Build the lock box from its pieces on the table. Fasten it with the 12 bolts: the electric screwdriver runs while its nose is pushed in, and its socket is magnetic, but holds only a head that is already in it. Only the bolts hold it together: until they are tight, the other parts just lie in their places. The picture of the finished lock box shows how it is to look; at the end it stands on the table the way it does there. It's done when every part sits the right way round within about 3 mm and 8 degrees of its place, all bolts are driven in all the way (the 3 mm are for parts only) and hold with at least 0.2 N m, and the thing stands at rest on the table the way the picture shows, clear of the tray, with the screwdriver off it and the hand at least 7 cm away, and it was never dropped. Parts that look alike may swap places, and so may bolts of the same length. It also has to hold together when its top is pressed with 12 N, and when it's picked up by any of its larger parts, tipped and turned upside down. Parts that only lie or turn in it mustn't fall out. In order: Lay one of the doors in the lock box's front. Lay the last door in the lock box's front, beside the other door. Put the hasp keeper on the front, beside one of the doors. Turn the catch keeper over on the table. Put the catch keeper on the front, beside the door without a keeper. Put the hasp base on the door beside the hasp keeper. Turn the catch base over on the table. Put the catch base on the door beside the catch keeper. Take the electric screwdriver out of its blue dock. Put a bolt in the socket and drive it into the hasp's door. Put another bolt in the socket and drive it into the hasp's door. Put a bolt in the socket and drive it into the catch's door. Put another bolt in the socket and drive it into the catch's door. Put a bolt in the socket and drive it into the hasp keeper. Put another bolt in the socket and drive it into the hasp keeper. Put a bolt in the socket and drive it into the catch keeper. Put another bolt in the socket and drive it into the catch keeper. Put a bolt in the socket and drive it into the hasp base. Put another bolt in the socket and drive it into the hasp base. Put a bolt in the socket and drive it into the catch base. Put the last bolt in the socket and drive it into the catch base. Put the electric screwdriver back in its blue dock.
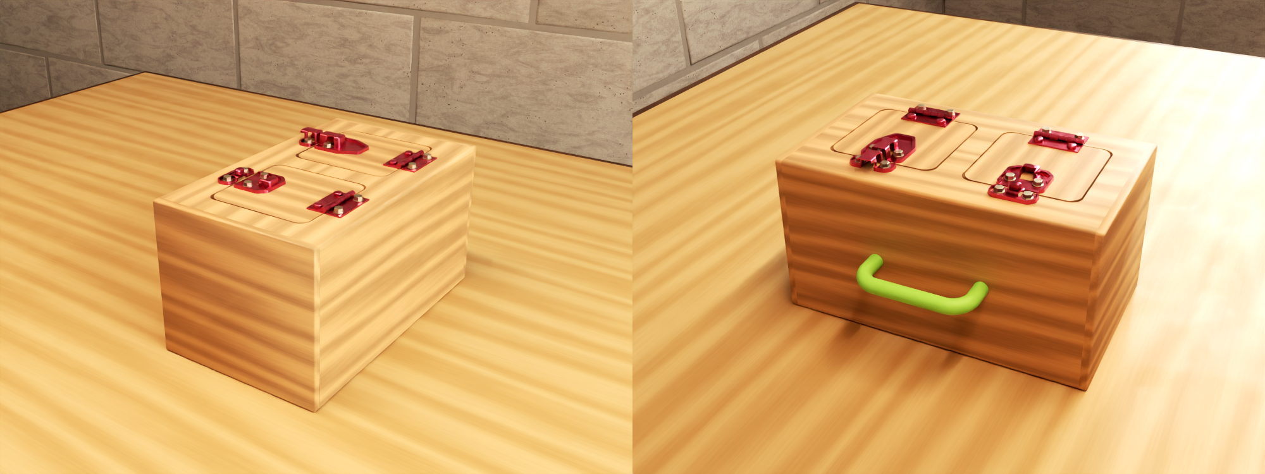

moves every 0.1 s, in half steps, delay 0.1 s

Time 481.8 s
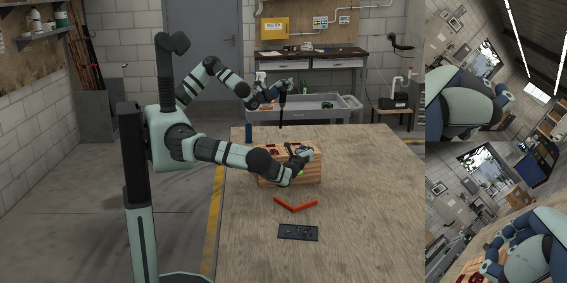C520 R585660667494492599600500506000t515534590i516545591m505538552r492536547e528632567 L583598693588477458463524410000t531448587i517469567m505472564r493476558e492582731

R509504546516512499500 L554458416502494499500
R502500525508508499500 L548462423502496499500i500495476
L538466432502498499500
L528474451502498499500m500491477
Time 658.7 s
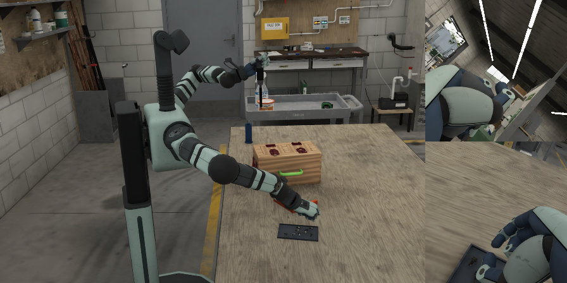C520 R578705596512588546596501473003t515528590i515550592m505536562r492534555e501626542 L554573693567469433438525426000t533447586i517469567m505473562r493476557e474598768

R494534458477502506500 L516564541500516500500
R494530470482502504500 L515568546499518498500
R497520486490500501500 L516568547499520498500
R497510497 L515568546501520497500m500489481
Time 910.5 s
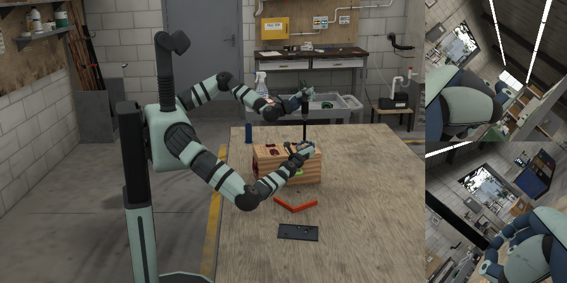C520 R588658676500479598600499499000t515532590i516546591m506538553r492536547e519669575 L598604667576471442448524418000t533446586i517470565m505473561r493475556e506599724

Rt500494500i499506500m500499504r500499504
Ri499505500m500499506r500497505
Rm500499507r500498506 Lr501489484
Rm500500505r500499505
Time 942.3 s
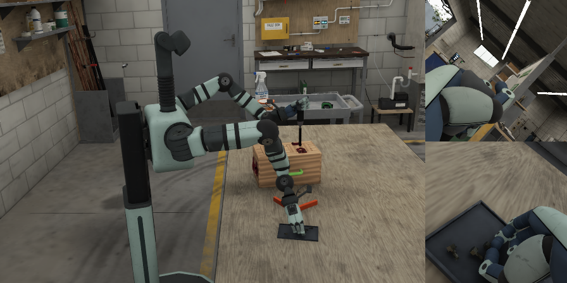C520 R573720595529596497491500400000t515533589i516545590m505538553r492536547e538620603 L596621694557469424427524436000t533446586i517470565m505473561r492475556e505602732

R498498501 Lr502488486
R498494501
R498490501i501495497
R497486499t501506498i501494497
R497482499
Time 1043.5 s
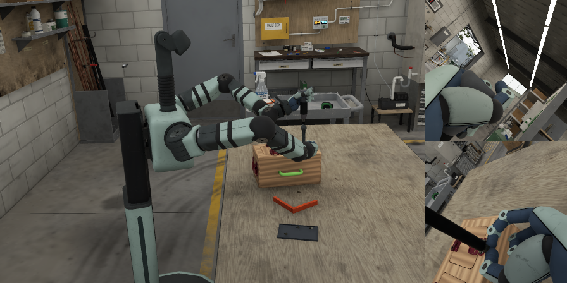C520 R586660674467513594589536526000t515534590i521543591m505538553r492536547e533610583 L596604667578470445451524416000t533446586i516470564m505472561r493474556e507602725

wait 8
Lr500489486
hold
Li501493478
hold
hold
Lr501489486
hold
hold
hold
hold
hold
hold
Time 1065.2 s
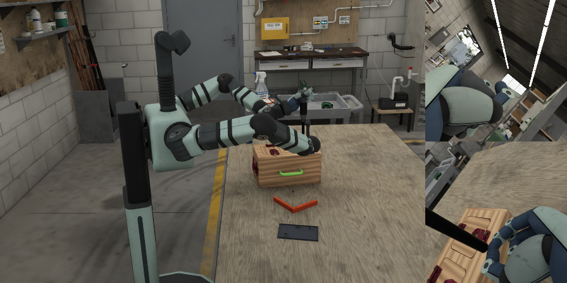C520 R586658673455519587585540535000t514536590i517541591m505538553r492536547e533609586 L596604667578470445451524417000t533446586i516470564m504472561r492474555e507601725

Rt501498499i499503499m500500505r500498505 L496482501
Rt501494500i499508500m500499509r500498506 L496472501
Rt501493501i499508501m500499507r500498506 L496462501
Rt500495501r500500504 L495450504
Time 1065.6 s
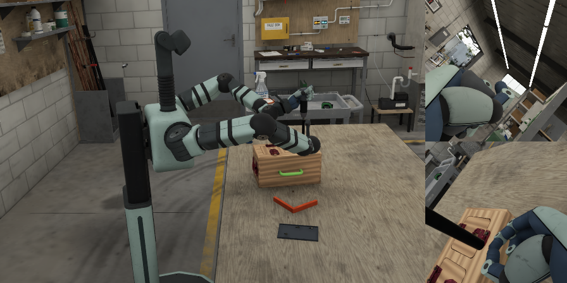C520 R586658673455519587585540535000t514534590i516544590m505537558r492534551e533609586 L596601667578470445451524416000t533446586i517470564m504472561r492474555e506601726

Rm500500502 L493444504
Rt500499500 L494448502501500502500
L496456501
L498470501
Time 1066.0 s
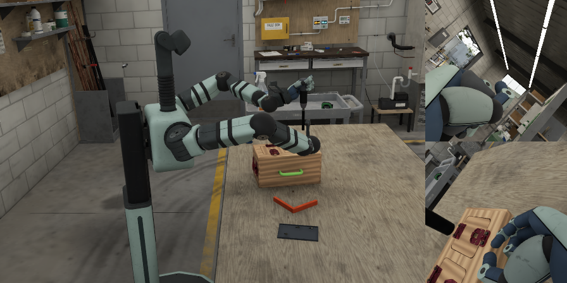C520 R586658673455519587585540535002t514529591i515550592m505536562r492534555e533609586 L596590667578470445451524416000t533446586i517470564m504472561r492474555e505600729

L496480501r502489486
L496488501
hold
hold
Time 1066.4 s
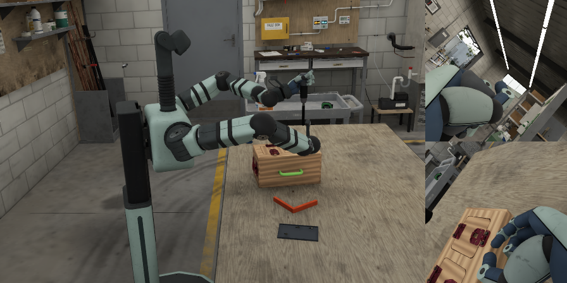C520 R586658673455519587585540535002t514529591i515550592m505536563r492534555e533609586 L596587667578470445451524416000t533446586i517470564m504472561r492474556e505600729

hold
hold
hold
Lm501489484
hold
hold
hold
hold
Lt497490494
hold
hold
Lt496490494
hold
hold
Lt495490494
hold
hold
hold
hold
hold
hold
hold
Lr501489486
hold
hold
hold
hold
hold
hold
hold
Lm500490484
hold
hold
hold
hold
hold
hold
hold
hold
hold
hold
hold
hold
Li500493478
hold
hold
Lt495490494
hold
hold
hold
hold
hold
hold
hold
hold
hold
hold
Li501493478
hold
hold
hold
Lm501490484
hold
hold
hold
hold
hold
hold
hold
hold
Lr501489485
hold
hold
hold
hold
Lt496490494
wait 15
Lr501489486
hold
hold
hold
hold
hold
hold
hold
hold
hold
R499498498499504498500
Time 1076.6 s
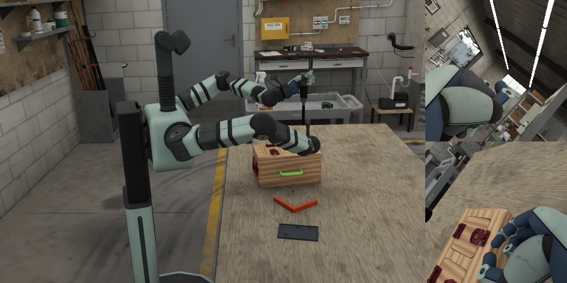C520 R586658673455519587585540535002t514529591i515550592m505536563r492534555e533609586 L596586667578470445451524416000t533446586i517470564m505472561r492474555e505600729

R507498489497508497500 Lm500490484
R517498475494518494500
R527496461491528492500
R531496447487538492500
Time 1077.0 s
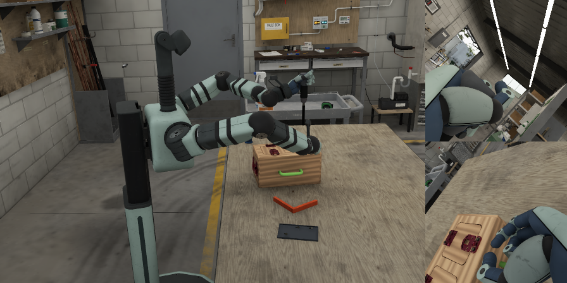C520 R590658669464523591589539525002t515529591i515550592m505536563r492534555e532607584 L596587667578470445451524416000t533446586i517470564m504472561r492474555e505600729

R526494434484546491500
R511494425480550490500
R490496421478550492500
R475496418477552495500
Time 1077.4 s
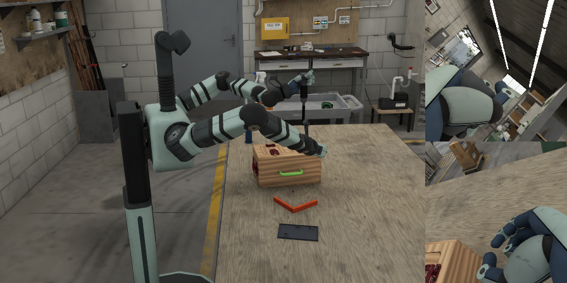C520 R595658652502538593593533484002t515529591i515550592m505536563r492534555e522594575 L596586667578470445451524416000t533446586i517470564m504472561r492474555e505600729

R462496418478554497500 Li500493478
R456496418477554501500
R456496418476554504500
R456496420477554506500
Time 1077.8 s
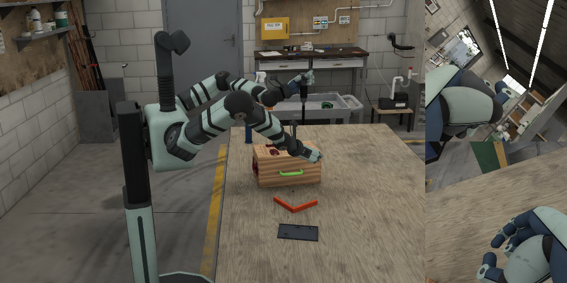C520 R588658634536552577579527445002t515529591i515550592m505536563r492534555e511582573 L596586667578470445451524416000t533446586i516470564m504472561r492474555e505600729

R457498422477554508500
R459498421479556511500
R461498420479556513500
R461506427482558515500
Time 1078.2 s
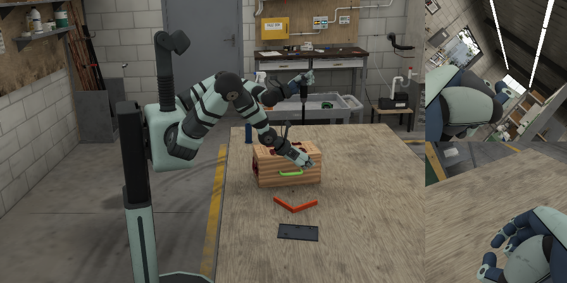C520 R580658615557566549549521415002t515529591i515550592m505536563r492534555e506571586 L596586667578470445451524416000t533446586i516470564m504472561r492474555e505600729

R463520439484558516500
R462538456485558520500
R463556472486558522500
R463572485489558523500 Lm501490484
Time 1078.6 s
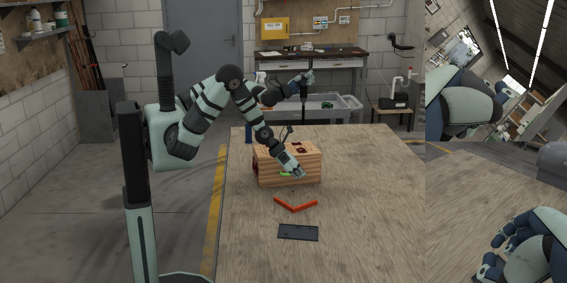C520 R573664604562576521514516402002t515529591i515550592m505536563r492534555e508569600 L596586667578470445451524416000t533446586i516470564m504472561r492474555e505600729

R465582489491560522500
R465584491495558523500 Li501494478
R466582492497558522500
R463582491501558523500
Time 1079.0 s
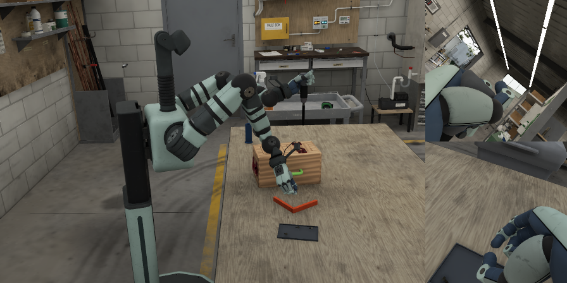C520 R566682601551586492469509405002t515529591i515550592m505536563r492534555e521581615 L596587667578470445451524416000t533446586i516470564m505472561r492474555e505600729

R463584489504558524500
R464584487505556521500
R469582489506554519500
R473572490508546516500
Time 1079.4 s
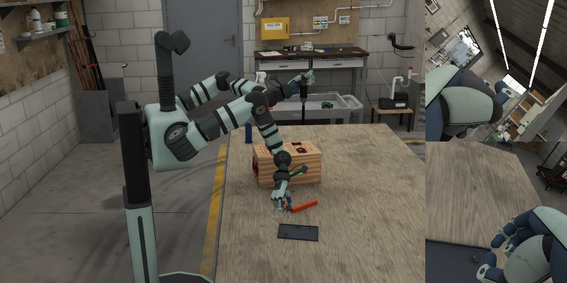C520 R558700598529593477432503427002t515529591i515550592m505536563r492534555e531598617 L596587667578470445451524416000t533446586i517470564m505472561r492474555e505600729

R480558492506534513500
R485542494504522507500
R491526497503512503500
R494512500
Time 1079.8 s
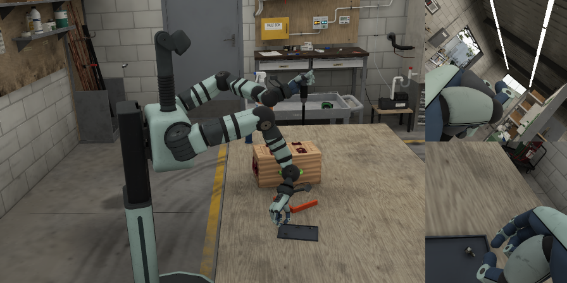C520 R554713597516596475416500445002t515529591i515550592m505536563r492534555e537612614 L596587667578470445451524416000t533446586i517470564m505472561r492474555e505600729

hold
hold
R498498501
hold
hold
hold
hold
hold
hold
hold
hold
hold
Li500493478
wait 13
Lt495490494
hold
Li501494478
hold
hold
hold
hold
hold
hold
hold
hold
hold
Lt496490494
hold
hold
R497500499
R500504494500498500500
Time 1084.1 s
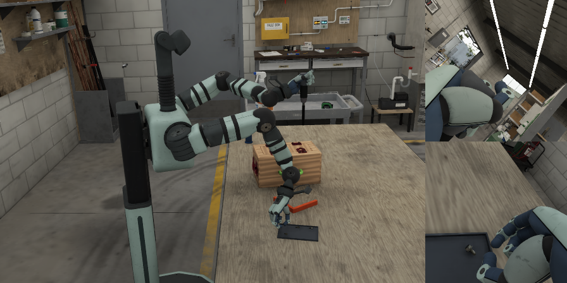C520 R554713597516596476416500445002t515529591i515550592m505536563r492534555e537612614 L596586667578470445451524416000t533446586i517470564m505472561r492474555e505600729

R503510489
R504516488500496500500
R504520488
R503520491
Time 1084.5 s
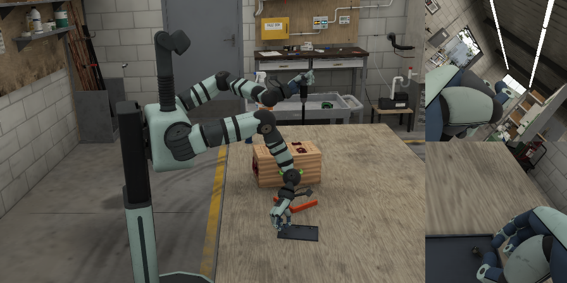C520 R555716595516596476417499444002t515529591i515550592m505536563r492534555e537614614 L596586667578470445451524416000t533446586i517470564m505472561r492474555e505600729

R500518494
R499512498
R498508501 Li500493478
hold
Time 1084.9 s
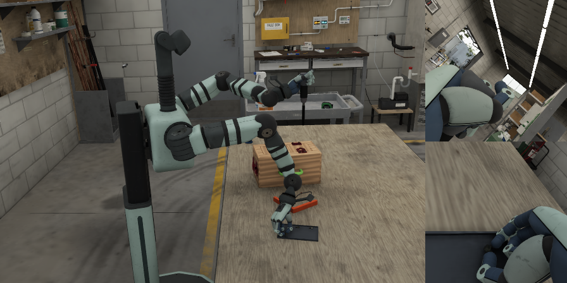C520 R556720593516596476418499443002t515529590i515550592m505536563r492534555e538618614 L596586667578470445451524416000t533446586i517470564m505472561r492474555e505600729

R496504501500498500500 Lm500490484
Ri499501500
hold
Rt499499501
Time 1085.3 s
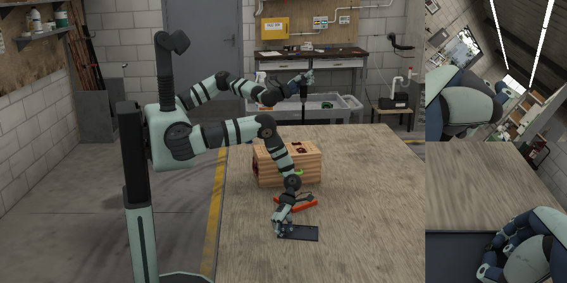C520 R556720593517596476418500443002t515529590i515550591m505536563r492534555e538618614 L596586667578470445451524416000t533446586i516470564m504472561r492474555e505600729

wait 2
Ri499501501
Rt499498502
R496502501t500500501i500499501
Rt500502500i500498500m500500499
Rt500505498i501495498m500500498r500500498
R498502501t500508497i501493497m500500497
Rm500500497r500500497
Rt500503499i500497499m500500497 Li501494478
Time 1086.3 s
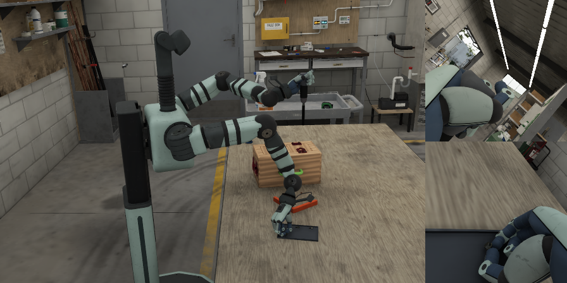C520 R556720593516596476418499443000t515534588i516546590m506536560r492534553e538618614 L596587667578470445451524416000t533446586i516470564m504472561r492474555e505600729

Rt500502500m500500497r500500498
Rt501504499i501496498r500500498
Rm500500497r500500498
Rr500500498
Rm500500497r500500498 Lm501489484
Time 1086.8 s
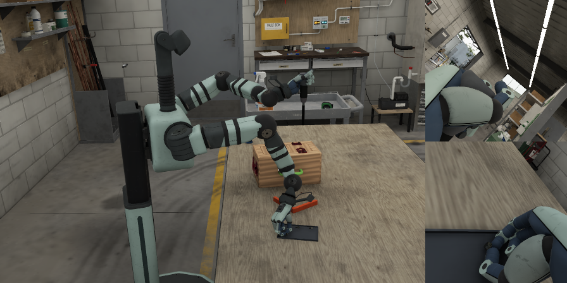C520 R556720593516596476418499443000t515534589i516546590m506536556r492534551e538618614 L596586667578470445451524416000t533446586i517470564m504472561r492474555e505600729

Rt501505498i501495497r500500498
Rm500501498r500501498
Rt500505498
Ri500494497
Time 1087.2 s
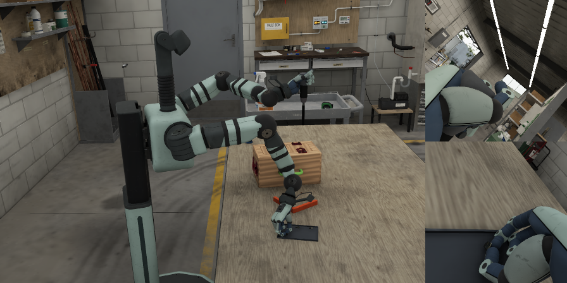C520 R556720593516596476418499443000t515534589i517546590m506537553r492535548e538618614 L596586667578470445451524416000t533446586i517470564m505472561r492474555e505600729

Rr500501499
hold
R496498501
Rt501505498
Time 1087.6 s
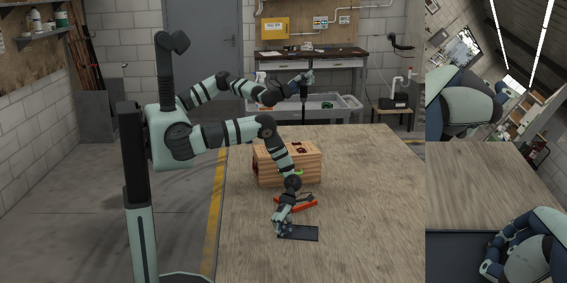C520 R556720593516596476418499443000t515534589i516546591m506537553r492536547e538618614 L596586667578470445451524416000t533446586i517470564m505472561r492474555e505600729

R496494501
R498488501
R498484501
R496484499
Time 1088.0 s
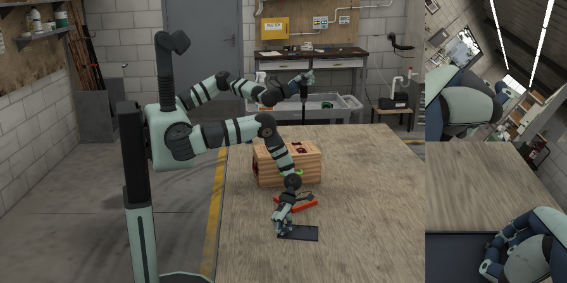C520 R556719593516596476418499442000t515534589i516546591m506537553r492536547e538617614 L596587667578470445451524416000t533446586i517470564m505472561r492474555e505600729

R496486499
R498488501
hold
R496496501
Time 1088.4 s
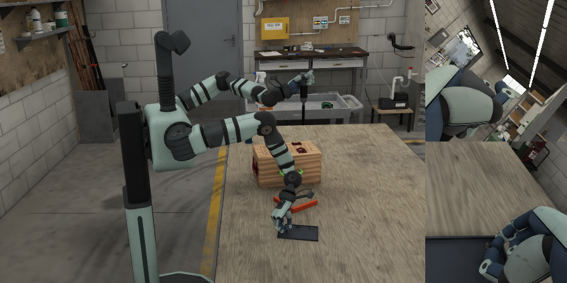C520 R556717593516596476418500443000t515534589i516546591m506537553r492536547e537615613 L596586667578470445451524416000t533446586i517470564m505472561r492474555e505600729

Li500493478
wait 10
Lr502489485
hold
hold
hold
hold
Li501494478
hold
hold
hold
hold
hold
hold
hold
hold
Lr501489486
hold
hold
hold
hold
hold
hold
hold
Lm500490484
hold
Li500493478
hold
hold
hold
hold
Lt496490494
hold
hold
hold
Rt500505497
hold
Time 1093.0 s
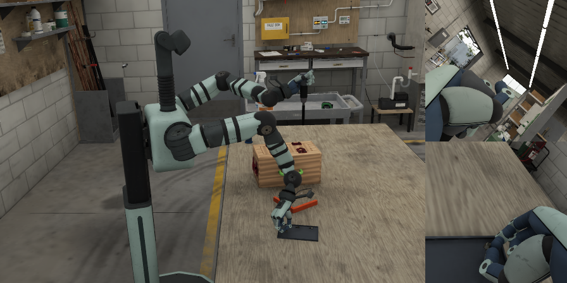C520 R556716593516596476418499443000t515534589i516546591m506537553r492536547e537615613 L596586667578470445451524416000t533446586i516470564m504472561r492474555e505600729

hold
hold
hold
hold
hold
hold
Li501494478m501490484
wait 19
Li500493478
hold
hold
hold
hold
hold
hold
hold
hold
hold
hold
hold
hold
hold
hold
hold
hold
Li501494478
hold
hold
hold
hold
hold
hold
hold
hold
hold
hold
hold
hold
Lt495490494
hold
hold
hold
Lm500490484
hold
hold
Li500493478
hold
hold
hold
hold
Lt496490494
hold
hold
hold
hold
hold
hold
hold
hold
Lm501490484
hold
Li501494478
hold
hold
hold
hold
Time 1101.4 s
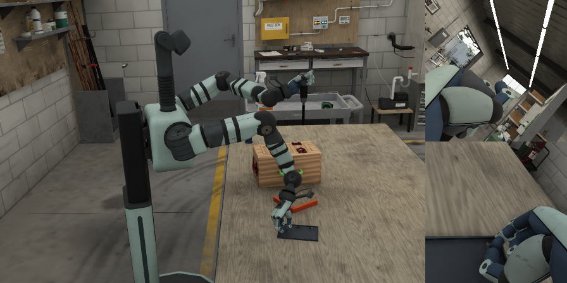C520 R556716593516596476418499443000t515534589i516546591m506537553r492536547e537615613 L596586667578470445451524416000t533446586i517470564m505472561r492474555e505600729

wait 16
Li500493478
hold
hold
hold
hold
hold
hold
hold
hold
hold
hold
hold
hold
hold
hold
hold
Li501494478
hold
hold
hold
hold
hold
Lt496490494
Rt500505498
hold
hold
hold
hold
hold
hold
hold
hold
hold
hold
hold
hold
L496494501i500493478
R498496501 L496490501
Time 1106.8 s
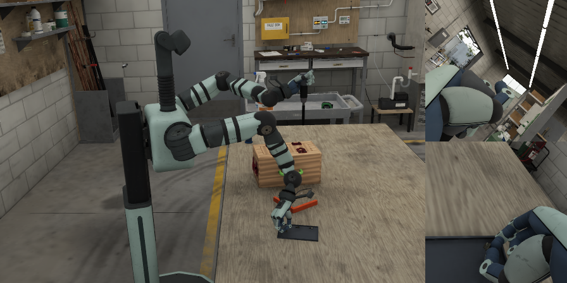C520 R556716593516596476418499443000t515534589i516546591m506537553r492536547e537615613 L596586667578470445451524416000t533446586i517470564m505472561r492474555e505600729

R498492501 L494486500500504500500
R496488501500498500500 L487488498500510500500
R497486503500494500500 L477494495500518500500
R497482505500488500500 L465504491500528500500
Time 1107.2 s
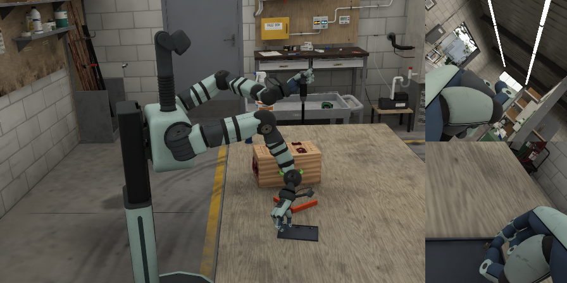C520 R556715593516596476419499442000t515534589i516546591m506537553r492536547e537614613 L595585666575470441447524419000t533446586i516470564m505472561r492474555e504599730

R498478507500480500500 L456516487500540500500
R499476509499474498500 L447526486500548500500
R497474511499470498500 L445528487500548500500
R498474513500470500500 L451528487500542500500
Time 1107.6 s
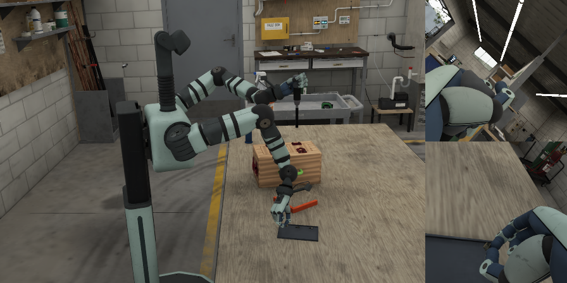C520 R556711595520596479429500430000t515534589i516546591m506537553r492536547e536609615 L585589663555470422425523438000t533446586i516470564m505472561r492474555e500596737

R499474511500470500500 L463520489500534500500
R501476510500468500500 L476514491500524500500
R501476510500468500500 L486508496500514500500
R499476511500468500500 L491502499
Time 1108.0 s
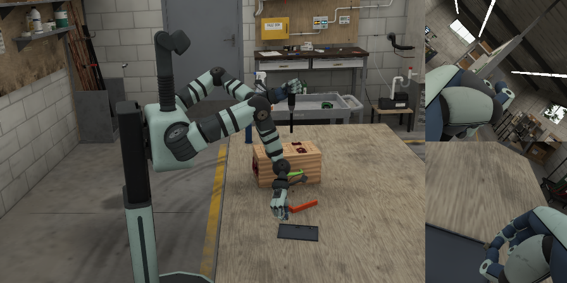C520 R557705598525596485450500414000t515534589i516546591m506537553r492536547e533601618 L578594660536469412413523456000t533446586i516470564m505472561r492474555e498597741

R497476511500468500500
R497476509500468500500 L496496499502500499500m500490484
R499476509500470500500 Li501494478
R499476509500470500500
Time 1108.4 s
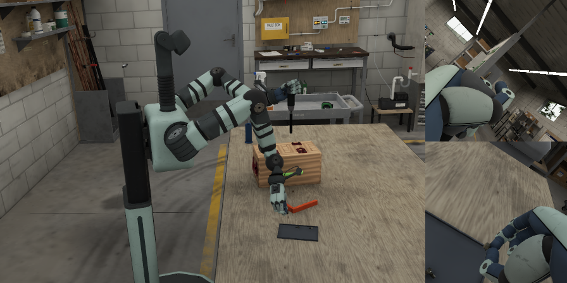C520 R557701600528596491469500405000t515534589i516546591m506537553r492536547e530596619 L577594660536469412413523457000t533446586i516470564m504472561r492474555e498597742

R499476509500468500500
R499476511500468500500
R501474510500468500500
R499474511500468500500
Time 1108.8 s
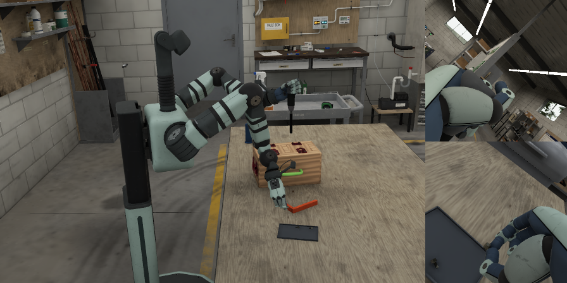C520 R558695603529596498494500400000t515534589i516546591m506537553r492536547e526589620 L578594660536469412413523457000t533446586i517470564m504472561r492474555e498597742

R499474511500468500500
R499474511502468499500
R501474510502470499500t501505497
R501476510500470500500
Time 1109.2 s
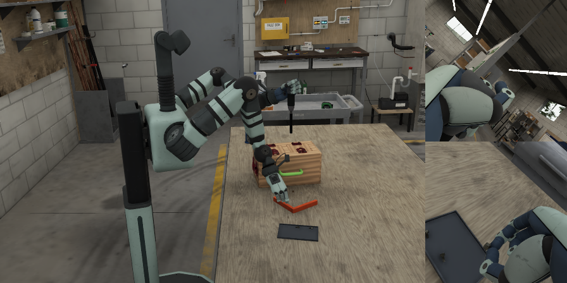C520 R558690605529596505518500402000t515534589i516546591m506537553r492536547e521583618 L577594660536469412413523457000t533446586i517470564m504472561r492474555e498597742

R499478511500468500500
R499476511500468500500
R501476510500468500500
R501476510500468500500
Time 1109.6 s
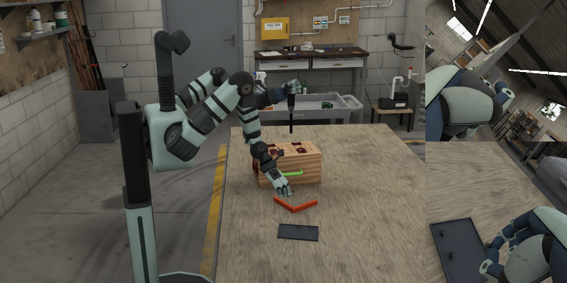C520 R559685608526596512541500409000t515534589i516546591m506537553r492536547e517578615 L577594660536469412413523457000t533446586i517470564m504472561r492474555e498597742

R501478510500470500500
R501476510500470500500
R501474510500468500500
R502474512502468499500
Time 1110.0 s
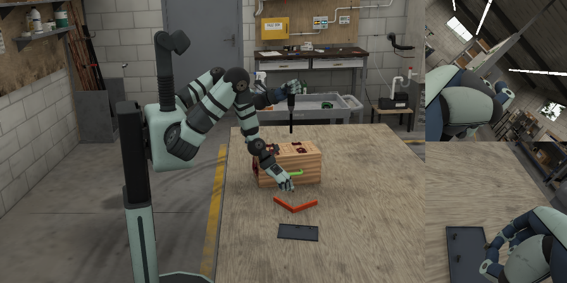C520 R560681610523596517560500420000t515534589i516546591m506537553r492536547e513573608 L578594660536469412413523457000t533446586i517470564m504472561r492474555e498597742

R499476511502468499500
R499474511499468498500 Lm501490484
R501474510499468498500e481492443
R502476512500470500500
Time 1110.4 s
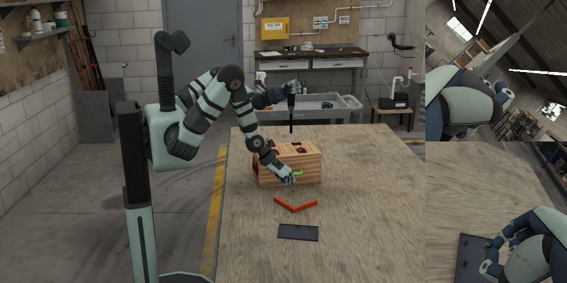C520 R560675613519596522578499437000t515534589i516546591m506537553r492536547e508570598 L577594660536469412413523457000t533446586i517470564m505472561r492474555e498597742

R501476510502470499500
R499476511502468499500
R499478511506468498500
R499480509508470497500 Li500493478
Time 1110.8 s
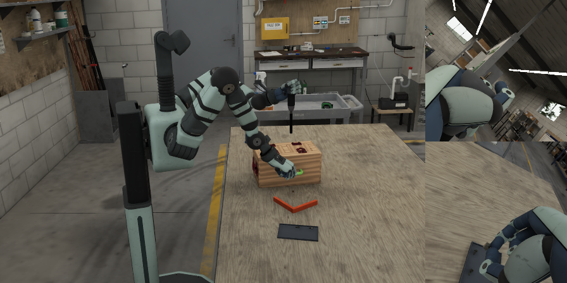C520 R560671615514595527589500454000t515534589i516546591m506537553r492536547e504569587 L578594660536469412413523457000t533446586i517470564m505472561r492474555e498597742

R501482510511472494500
R502486512513472494500
R503490516515472495500
R502494518516472497500
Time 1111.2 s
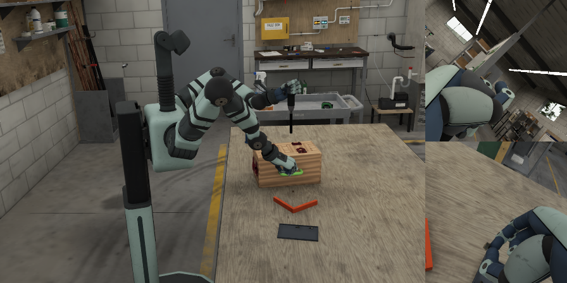C520 R561668618511592537596500473000t515534589i516546591m506537553r492536547e499574571 L577594660536469412413523457000t533446586i516470564m505472561r492474555e498597742

R502496518516474497500
R502498518516474497500
R503498520516472499500
R503500522515472501500
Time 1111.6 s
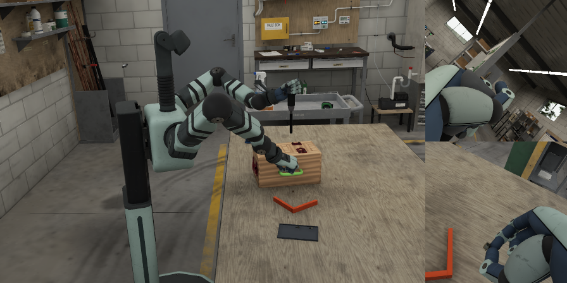C520 R562668622502586551600500496000t515534589i516546591m506537553r492536547e497586556 L578594660536469412413523457000t533446586i516470564m505472561r492474555e498597742

R505500521515472501500
R505498521515472501500
R504498524517476501500
R505500528520480502500 L496498501
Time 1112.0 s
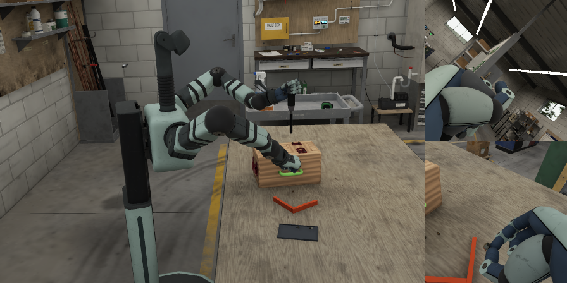C520 R563668627491580560599500515000t515534589i516546591m506537553r492536547e499593552 L578594660536469412413523457000t533446586i516470564m505472561r492474555e498597742

R506502530522484503500
R507500534525488506500
R506500538528494508500
R505500540530498507500 Li501494478
